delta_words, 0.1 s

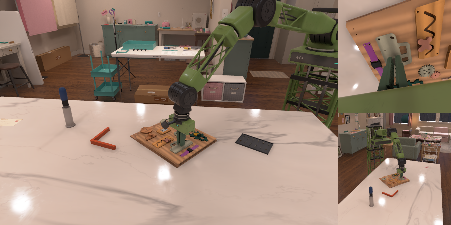R 53 572 798, 0 100 0, -69 0 72, 7. Base. Camera 593, 0 45 89, 100 0 0

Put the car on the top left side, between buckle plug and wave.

R down 2 tipaway 0 close 7 B500500500
